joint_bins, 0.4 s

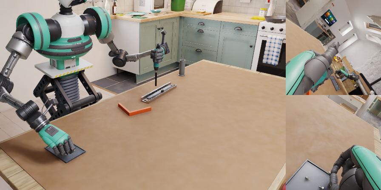R joints 18 46 -3 84 68 -53 -13, 558 -388 28, 8 23 -97, 98 14 12, 0, tips 17 40 106, 19 52 108, 7 45 63, -10 43 56, -22 41 51. L joints 5 30 25 106 120 -83 23, 407 252 273, -28 -96 3, -96 28 -2, 0, tips 65 -96 79, 22 -46 82, 5 -44 82, -11 -38 79, -29 -51 78. Torso joints 237. Base. Camera 1334 -843 658, -60 69 -41, 75 66 1

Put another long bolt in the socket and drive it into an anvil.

130 127 134 136 145 112 139 0 128 128 128 128 128 128 128 128 128 128 128 128 128 128 128 148 124 95 140 119 142 143 0 128 128 128 128 128 128 128 128 128 128 128 128 128 128 128 128 128 128 128
